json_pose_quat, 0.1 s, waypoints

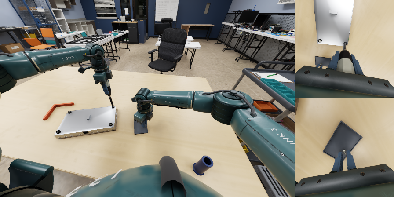R 442 93 33, 0 0 -100, 91 -42 0, 13. L 527 323 186, 0 0 -100, 97 23 0, 33. Base. Head 10 41. Camera 113 15 521, 74 13 -66, 17 -98 0
{"right": {"position": [0.442, 0.093, 0.033], "rotation": [0.002, -0.843, -0.538, 0.001], "gripper": 0.013}, "left": {"position": [0.527, 0.323, 0.186], "rotation": [0.001, 0.622, 0.783, -0.001], "gripper": 0.033}, "base": [0.000, 0.000, 0.000], "head": [0.174, 0.715]}

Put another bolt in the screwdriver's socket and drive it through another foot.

{"right": {"position": [0.441, 0.093, 0.034], "rotation": [0.003, -0.843, -0.538, 0.001]}, "left": {"position": [0.528, 0.323, 0.189], "rotation": [0.000, 0.623, 0.782, -0.002], "gripper": 0.000}, "base": [0.000, 0.001, 0.000], "head": [0.171, 0.715]}
